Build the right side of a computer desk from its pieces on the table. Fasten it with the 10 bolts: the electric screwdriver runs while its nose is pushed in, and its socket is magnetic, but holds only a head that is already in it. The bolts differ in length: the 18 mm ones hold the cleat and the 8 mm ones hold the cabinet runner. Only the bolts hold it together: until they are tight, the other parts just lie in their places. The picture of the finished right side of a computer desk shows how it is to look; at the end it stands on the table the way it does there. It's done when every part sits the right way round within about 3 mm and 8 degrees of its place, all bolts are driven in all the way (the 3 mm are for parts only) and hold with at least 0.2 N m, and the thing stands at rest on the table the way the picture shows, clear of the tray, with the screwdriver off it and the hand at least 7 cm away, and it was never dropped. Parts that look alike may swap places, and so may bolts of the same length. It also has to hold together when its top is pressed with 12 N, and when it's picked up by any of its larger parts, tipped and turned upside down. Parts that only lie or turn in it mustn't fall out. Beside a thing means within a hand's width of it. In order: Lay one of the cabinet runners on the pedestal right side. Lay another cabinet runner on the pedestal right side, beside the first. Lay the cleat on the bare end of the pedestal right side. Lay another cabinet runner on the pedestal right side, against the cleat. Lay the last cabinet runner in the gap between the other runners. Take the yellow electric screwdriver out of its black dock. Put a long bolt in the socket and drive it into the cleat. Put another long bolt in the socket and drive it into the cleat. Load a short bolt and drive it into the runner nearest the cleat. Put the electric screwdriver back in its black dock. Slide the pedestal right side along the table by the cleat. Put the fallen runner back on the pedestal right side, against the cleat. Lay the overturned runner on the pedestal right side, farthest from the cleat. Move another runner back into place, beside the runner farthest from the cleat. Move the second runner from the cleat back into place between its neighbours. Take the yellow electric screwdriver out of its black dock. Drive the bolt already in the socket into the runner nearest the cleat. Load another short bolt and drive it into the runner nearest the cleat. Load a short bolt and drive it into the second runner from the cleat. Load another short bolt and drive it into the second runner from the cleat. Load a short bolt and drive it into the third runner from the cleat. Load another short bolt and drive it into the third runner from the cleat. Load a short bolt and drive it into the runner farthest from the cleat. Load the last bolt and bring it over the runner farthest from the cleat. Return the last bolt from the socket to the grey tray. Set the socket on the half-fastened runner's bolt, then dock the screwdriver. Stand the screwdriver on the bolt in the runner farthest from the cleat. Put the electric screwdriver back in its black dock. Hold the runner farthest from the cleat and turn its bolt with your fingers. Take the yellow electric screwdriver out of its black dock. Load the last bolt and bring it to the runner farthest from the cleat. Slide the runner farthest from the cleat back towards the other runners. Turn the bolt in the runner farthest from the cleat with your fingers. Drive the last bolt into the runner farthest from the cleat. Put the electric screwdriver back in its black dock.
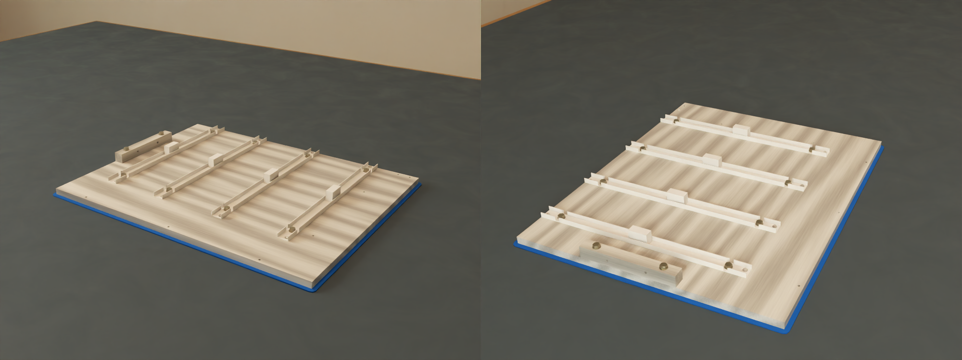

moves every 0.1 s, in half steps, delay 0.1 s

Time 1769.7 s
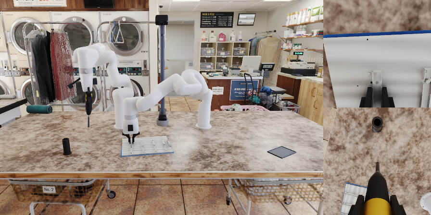C516 R391577566501600500461500592036e396519673 L450651582501600500599500511011e545553611

hold
hold
hold
hold
hold
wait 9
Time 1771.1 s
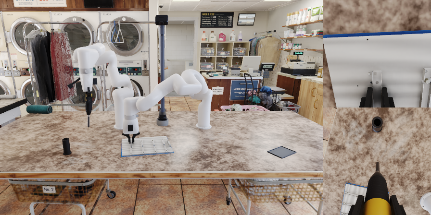C516 R391577566501600500461500592036e396519673 L450651582501600500599500511011e545553611

hold
hold
hold
hold
hold
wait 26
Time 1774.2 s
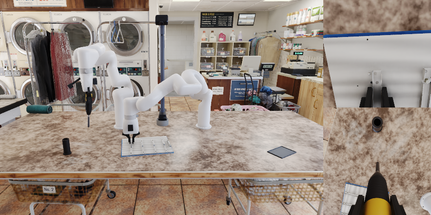C516 R391577566501600500461500592036e396519673 L450651582500600500599500511011e545553611

hold
hold
hold
hold
hold
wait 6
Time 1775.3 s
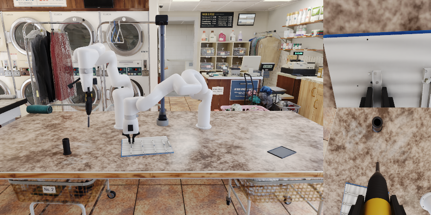C516 R391577566501600500461500592036e396519673 L450651582500600500599500511011e545553611

hold
hold
hold
hold
hold
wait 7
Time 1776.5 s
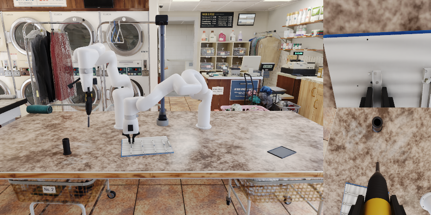C516 R391577566501600500461500592036e396519673 L450651582500600500599500511011e545553611

hold
hold
hold
hold
hold
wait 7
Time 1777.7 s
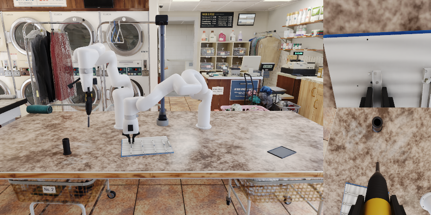C516 R391577566501600500461500592036e396519673 L450651582500600500599500511011e545553611

hold
L494500499500500502500
L494500500500498502500
hold
hold
hold
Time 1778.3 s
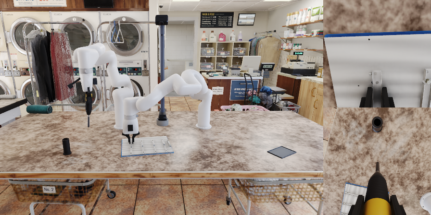C516 R391577566501600500461500592036e396519673 L449651582500600500599500512011e545554611

hold
hold
hold
hold
hold
hold
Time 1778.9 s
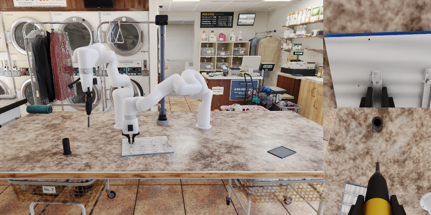C516 R391577566501600500461500592036e396519673 L449651582500600500599500512011e545554611

hold
hold
hold
hold
hold
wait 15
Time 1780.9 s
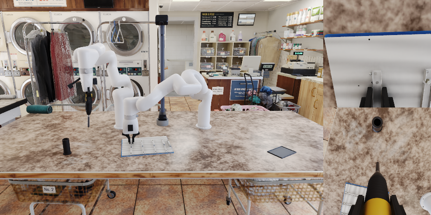C516 R391577566501600500461500592036e396519673 L449651582500600500599500512011e545554611

hold
hold
hold
hold
hold
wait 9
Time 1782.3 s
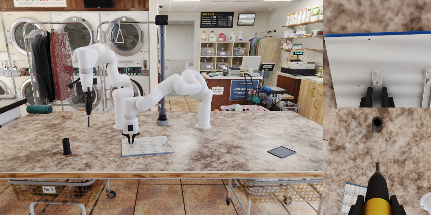C516 R391577566501600500461500592036e396519673 L449651582500600500599500512011e545554611

hold
hold
hold
hold
hold
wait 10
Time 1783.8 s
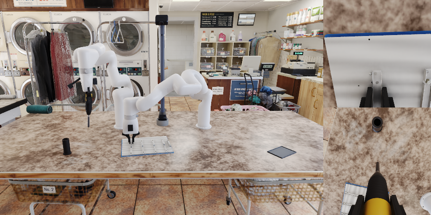C516 R391577566501600500461500592036e396519673 L449651582500600500599500512011e545554611

hold
hold
hold
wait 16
L498500500
hold
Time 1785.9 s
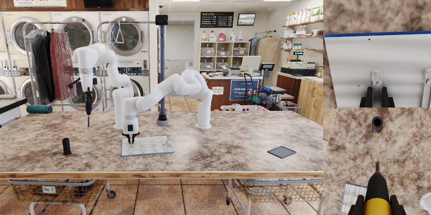C516 R391577566501600500461500592036e396519673 L449651582500600500599500512011e545554611

L500500500
hold
hold
hold
hold
hold
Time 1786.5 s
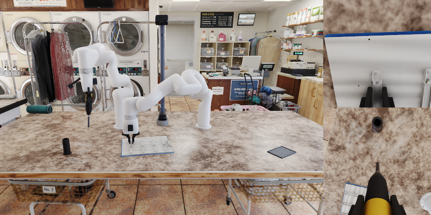C516 R391577566501600500461500592036e396519673 L449651582500600500599500512011e545553611

hold
hold
hold
hold
hold
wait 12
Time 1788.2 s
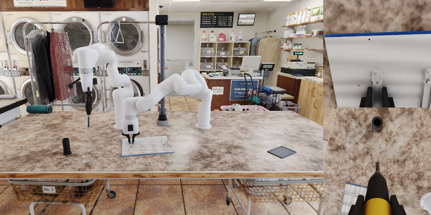C516 R391577566501600500461500592036e396519673 L449651582500600500599500512011e545553611

hold
hold
hold
hold
hold
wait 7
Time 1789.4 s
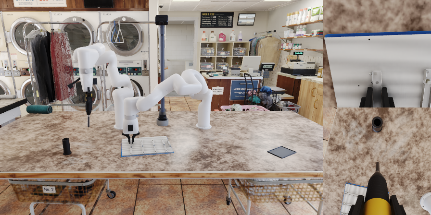C516 R391577566501600500461500592036e396519673 L449651582500600500599500512011e545553611

hold
hold
hold
hold
hold
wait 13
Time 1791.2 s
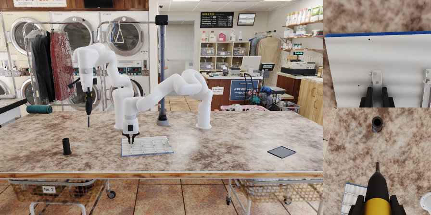C516 R391577566501600500461500592036e396519673 L449651582500600500599500512011e546553611

hold
hold
hold
hold
hold
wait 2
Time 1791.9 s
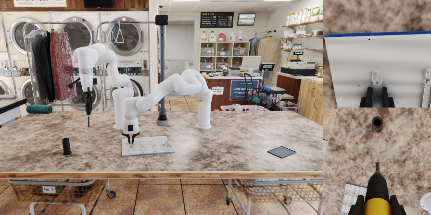C516 R391577566501600500461500592036e396519673 L449651582500600500599500512011e546553611

hold
hold
hold
hold
hold
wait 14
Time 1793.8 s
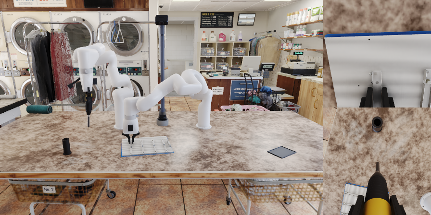C516 R391577566501600500461500592036e396519673 L449651582500600500599500512011e546553611

hold
hold
hold
hold
hold
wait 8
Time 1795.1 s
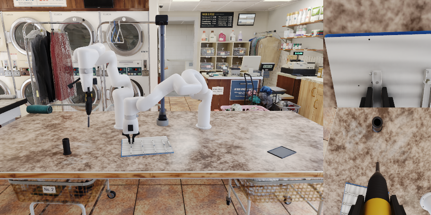C516 R391577566501600500461500592036e396519673 L449651582500600500599500512011e545553611

hold
hold
hold
hold
hold
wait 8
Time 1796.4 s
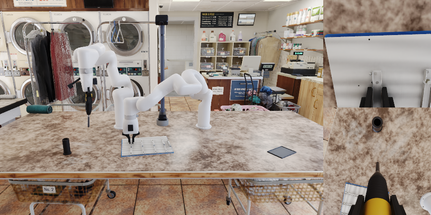C516 R391577566501600500461500592036e396519673 L449651582500600500599500512011e545553611

hold
hold
L500500500500500500514
L500500500500500500511
hold
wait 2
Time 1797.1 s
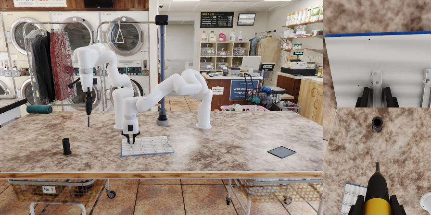C516 R391577566501600500461500592036e396519673 L449651582500600500599500512023e545553611

hold
hold
hold
hold
hold
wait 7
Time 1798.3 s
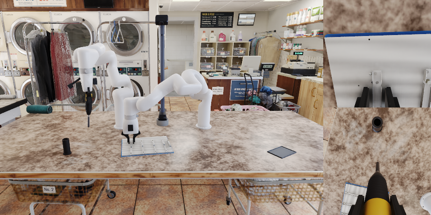C516 R391577566501600500461500592036e396519673 L449651582500600500599500512022e545553611

hold
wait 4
R504498499 L500494500
R523498498503494497500 L500478500
R547498495506484493500e500498484 L502458499500498500492
R566496492507476489500 L513448497500490502500
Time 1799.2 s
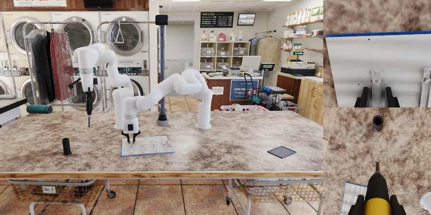C516 R393577566502600501459500591036e396519672 L449649582500600500599500512022e546552611

R577498490506474485500 L530450495499480504500
R587500491506472483500 L549464492498466508500
R589504490507470481500e517494465 L566474490499452512500
R588506487505468481500 L582478486499442514500
R585506489505470481500 L591480484500438516500
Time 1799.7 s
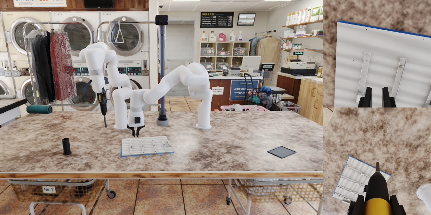C516 R415577563514599509437502578036e399517664 L459638581494600497593506536014e557540615

R589508490503470480500 L592482488501436519500
R589510490501470480500 L595486485503436519500
R587514489501472480500 L590486488505438520500
R589514490501472480500 L594488487507436520500
R587514489501472480500 L590492486509438521500
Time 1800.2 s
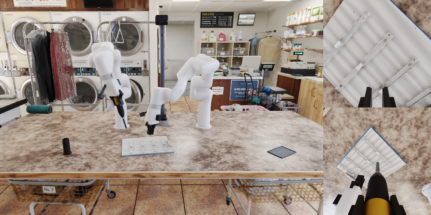C516 R439580560529594518419514557036e410516655 L484632577480598491554519582014e574523630

R585516489500472477500 L588494485511440521500
R588520487498472475500e584512468 L588496485511442521500
R583522488498474477500 L575498488510450519500
R585522489498474477500 L564500491508460517500
R585524489496476476500 L549500492509468515500
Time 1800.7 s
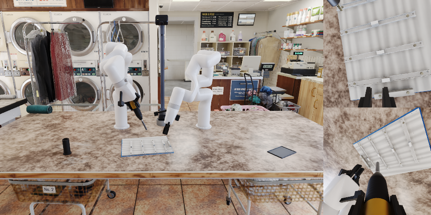C516 R463585557542587527412532534036e432518646 L507631573468594485499516599014e578516649

R585524489496476474500 L547500493509470513500
R581524490494478474500 L549502492509468513500
R574526492496480476500e535522474 L544502488511464515500
R559524494496484483500 L537504485511466515500
R539522500499492489500 L510502484506480508500
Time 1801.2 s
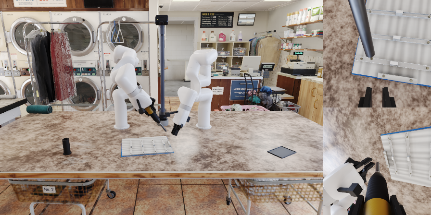C516 R488593555554576535416554511036e445525636 L522631570460590481463503593014e574516657

R520518501 L489500487503492503500
R505512503 L484498492
hold
R498496500
hold
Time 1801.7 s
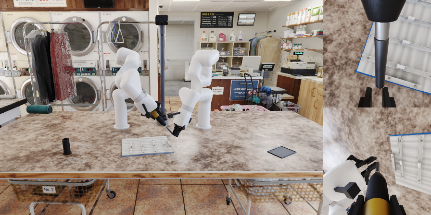C516 R492597555556575536418557509036e446526636 L521632568459589481458500591014e576516653

hold
hold
hold
hold
hold
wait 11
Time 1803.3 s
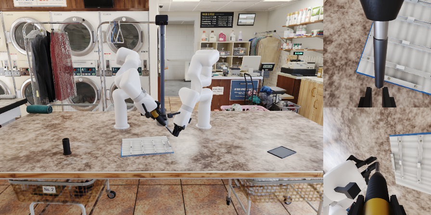C516 R492597555556575536418557509036e446526636 L521632568459589481458500591014e576516653

hold
hold
hold
hold
hold
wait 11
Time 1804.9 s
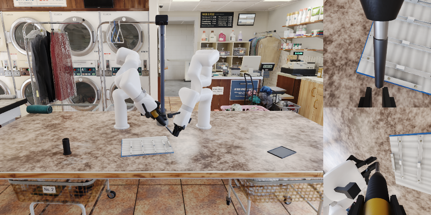C516 R492597555556575536418557509036e446526636 L521632568459589481458500591014e576516653

hold
hold
hold
hold
hold
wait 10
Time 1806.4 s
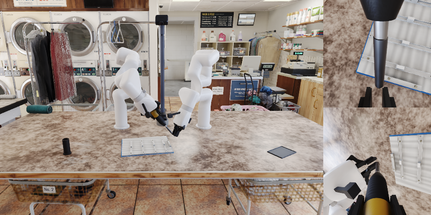C516 R492597555556575536418557509036e446526636 L521632568459589481458500591014e576516653

hold
hold
hold
hold
hold
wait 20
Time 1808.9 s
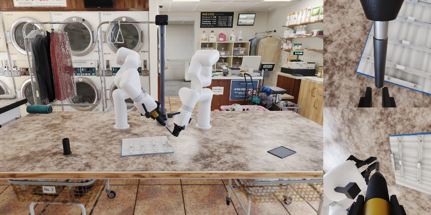C516 R492597555556575536418556509036e446526636 L521632568459589481458500591014e576516653

hold
hold
hold
hold
hold
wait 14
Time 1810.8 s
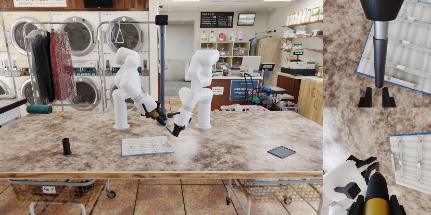C516 R492597555556575536418556509036e446526636 L521632568459589481458500591014e576516653

hold
hold
hold
hold
hold
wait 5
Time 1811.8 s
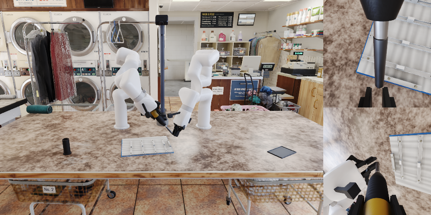C516 R492597555556575536418556509036e446526636 L521632568459589481458500591014e576516653

hold
hold
hold
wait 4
L498496501
L498494501
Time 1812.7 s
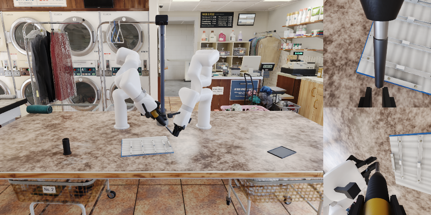C516 R492597555556575536418556509036e446526636 L521632568459589481458500591014e576516653

L496494501
L494494500
hold
hold
hold
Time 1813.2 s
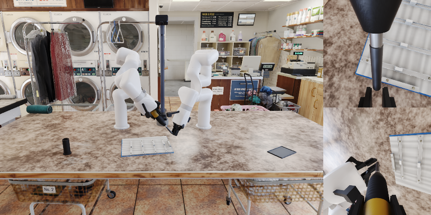C516 R492597555556575536418556509036e446526636 L520630568459589481458500591014e575516655

hold
hold
hold
hold
hold
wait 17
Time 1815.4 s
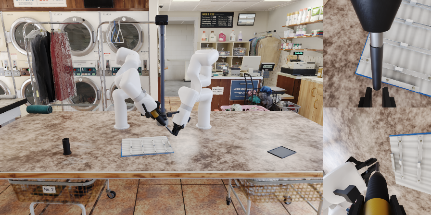C516 R492597555556575536418556509036e446526636 L520630568459589481458500591014e575516655

hold
hold
hold
hold
hold
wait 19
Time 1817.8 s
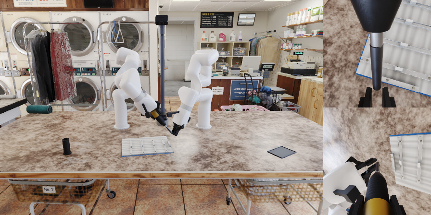C516 R492597555556575536418556509036e446526636 L520630568459589481458500591014e575516655

hold
hold
hold
hold
hold
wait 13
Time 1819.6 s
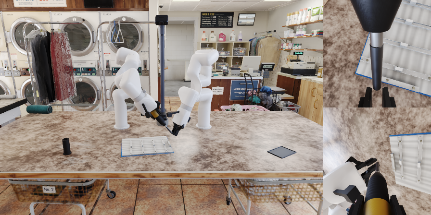C516 R492597555556575536418556509036e446526636 L520630568459589481458500591014e575516655

hold
hold
hold
hold
hold
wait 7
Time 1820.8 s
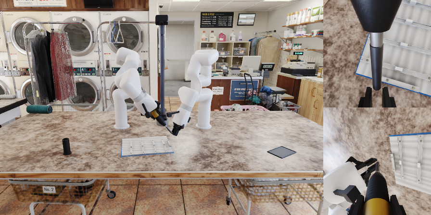C516 R492597555556575536418556509036e446526636 L520630568459589481458500591014e575516655

hold
hold
hold
hold
hold
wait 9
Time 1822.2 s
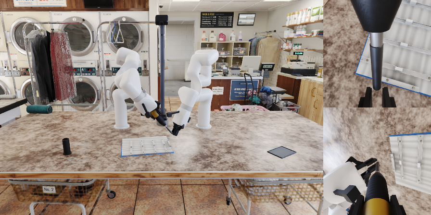C516 R492597555556575536418556509036e446526636 L520630568459589481458500591014e575516655

hold
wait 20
L500498500500500500486
hold
L500500500
hold
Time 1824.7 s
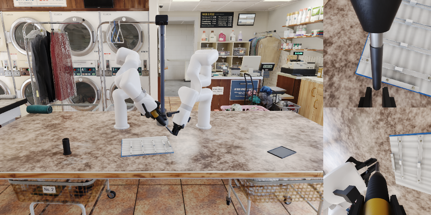C516 R492597555556575536418556509036e446526636 L520630568459589481458500591014e575516655

hold
hold
hold
hold
hold
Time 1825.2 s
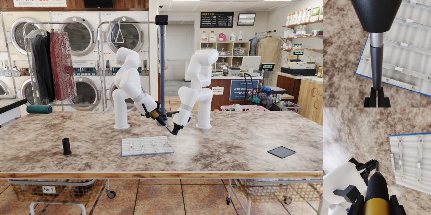C516 R492597555556575536418556509036e446526636 L520630568459589481458500591002e575516655

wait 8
R497494497
R495488495
R489482493
R487480493
R491488496500500498500
hold
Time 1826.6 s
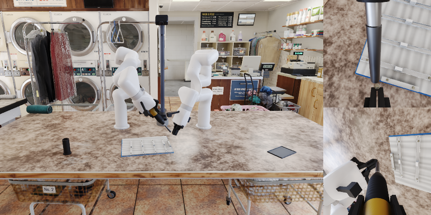C516 R490594554556575536418557509036e445526635 L520630568459589481458500591002e575516655

hold
hold
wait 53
R496498499501504502500 L509500504
R486498497505514512500 L528500511
R477500494508524518500 L551498511505496497500e470502546
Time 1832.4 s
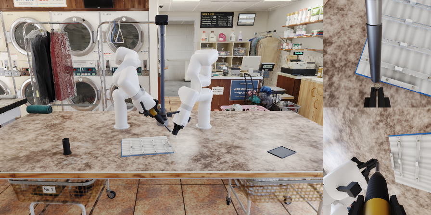C516 R490594554555575536418556510036e445526635 L520630569459589481458500591002e575516656

R474500496509528521500 L575498505516488496500
R476502496509526521500 L590498496522482495500
R475500494509526521500 L599500492522480493500
R472504495509530521500e505498512 L591500492521482491500
R472502495508530518500 L574502494518484492500
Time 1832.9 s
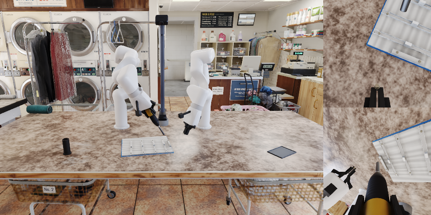C516 R483594552548583530414538535036e444524638 L540630569464593488448491585002e570516663

R474504496508528518500 L560502492514486495500
R473504493506530518500 L560502492512486495500
R477502494506530518500 L568502490514484493500
R475502494506530518500 L585502489518480492500
R472504495504530517500 L600504488519478490500
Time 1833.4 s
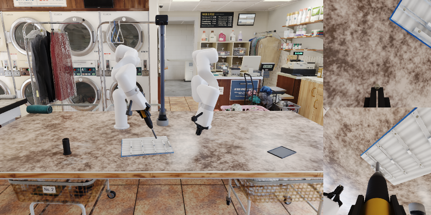C516 R476596551540589522423520560036e444523642 L559630567471596496435483574002e574516658

R472504495504532517500 L602506489519476490500
R475504494504532517500 L606508490519476490500
R474506496502532515500e509500515 L604508489517476490500
R474506496502532515500 L604508487517476488500
R475504494502532515500 L604508489515476489500e567514470
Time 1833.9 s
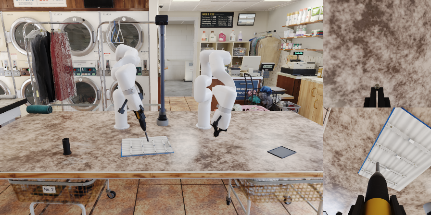C516 R468598549531594514445506583036e445522646 L589632564479597509418478552002e591517647

R475506494500532515500 L604508489513476489500
R474506496499534514500 L602508489513476489500
R472506495499534512500 L598510488513476489500
R473508493499534512500 L602512487513474489500
R474508496499532512500 L598514488511476490500
